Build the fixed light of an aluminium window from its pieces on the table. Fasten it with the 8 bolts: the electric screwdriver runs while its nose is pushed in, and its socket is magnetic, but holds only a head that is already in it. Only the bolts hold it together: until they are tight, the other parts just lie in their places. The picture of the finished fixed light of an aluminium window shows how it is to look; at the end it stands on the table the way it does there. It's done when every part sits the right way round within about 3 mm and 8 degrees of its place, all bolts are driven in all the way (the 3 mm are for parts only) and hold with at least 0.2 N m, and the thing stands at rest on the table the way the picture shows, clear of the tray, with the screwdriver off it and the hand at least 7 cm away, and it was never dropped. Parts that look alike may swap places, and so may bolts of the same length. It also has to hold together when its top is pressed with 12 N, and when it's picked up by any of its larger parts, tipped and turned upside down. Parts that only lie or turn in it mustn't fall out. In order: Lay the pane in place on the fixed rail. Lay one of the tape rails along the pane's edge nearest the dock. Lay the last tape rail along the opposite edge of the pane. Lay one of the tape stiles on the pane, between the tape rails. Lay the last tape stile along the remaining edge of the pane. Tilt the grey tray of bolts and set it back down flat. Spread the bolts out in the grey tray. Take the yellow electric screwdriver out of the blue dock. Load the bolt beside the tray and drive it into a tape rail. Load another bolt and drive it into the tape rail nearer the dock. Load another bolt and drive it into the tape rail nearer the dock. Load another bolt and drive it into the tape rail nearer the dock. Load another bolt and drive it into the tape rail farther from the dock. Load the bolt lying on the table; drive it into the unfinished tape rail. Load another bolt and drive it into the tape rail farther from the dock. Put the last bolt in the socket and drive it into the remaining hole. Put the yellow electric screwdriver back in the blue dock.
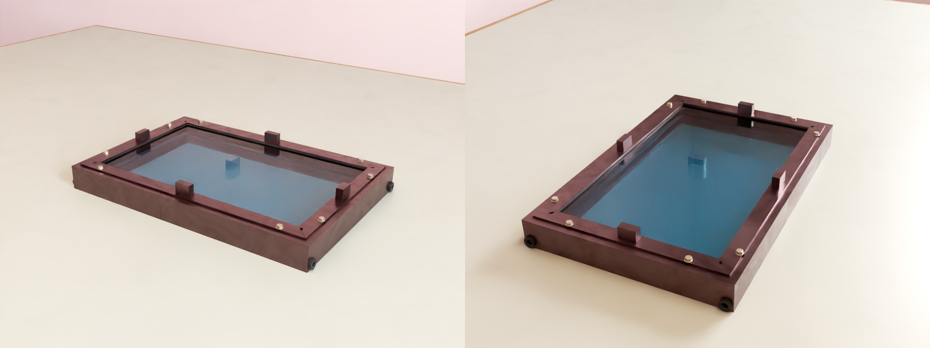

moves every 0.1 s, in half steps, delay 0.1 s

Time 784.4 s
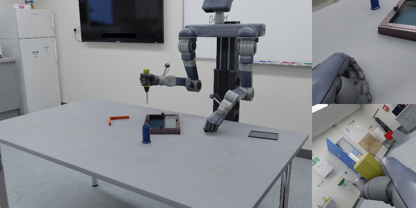C514 R481577727465494407408484536000t536565603i519535571m505534571r491529568l479529565e569608823 L573649684474594522563499578001t518465606i518441607m506457574r490460566l479461559e645610756

Ri502510483
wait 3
Rt498509494 L501504502
Lt499497501i500503501
Li501504501
L503502503t500496500i501505500
Li500505500
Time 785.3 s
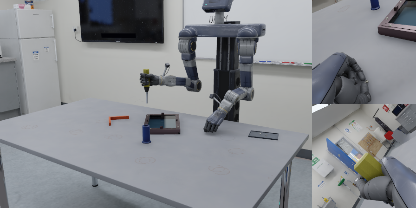C514 R480577727465494407408484536000t536565602i520535571m505534571r491529568l479529565e569608823 L573648684474594522563499578000t517462606i519444608m506457574r490460566l479461559e645610756

Li500505500
L501502502t500498500
Lt500497500
Lt500500499i500501499r500500499
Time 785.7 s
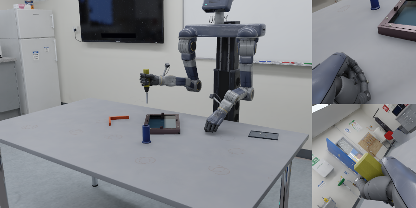C514 R480577727465494407408484536000t536565602i520535571m505534571r491529568l479529565e569608823 L573648684474594522563499578000t518461606i519448608m507457574r490460566l479461559e645610756

Lm500500498r500500498l500500499
Ll500500498
Lm500500497r500499498
Lt500498499i500502499
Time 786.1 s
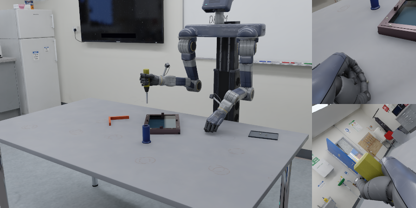C514 R480577727465494407408484536000t536565602i520535571m505534571r491529568l479529565e569608823 L573649684474594522563499577000t518461606i519448607m507456573r491460564l479461558e645610756

Lt501495498i501504498m500500497r500500497l501499497
Ri502509482 L501498502m500500497r499500497
L501490502i501505498m500500497
L501478502m500500497r500500497l500500498
